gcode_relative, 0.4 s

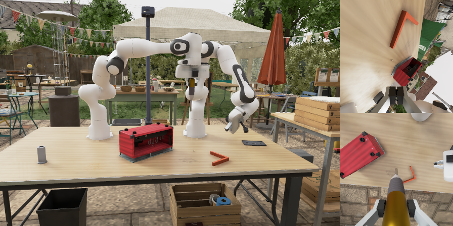R 410 236 1185, -3 -1 -100, -11 99 0, 34. L 391 479 902, 29 -77 -57, 61 -31 73, 2. Camera 1767 -81 1281, -97 14 -19, 13 99 2

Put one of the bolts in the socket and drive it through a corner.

T1 G91 G1 X-2.3 Y22.2 Z-20.5 A0.0 B0.0 C0.0 S23.7
T2 G91 G1 X0.7 Y-56.7 Z17.9 A-18.4 B18.1 C8.3 S4.9
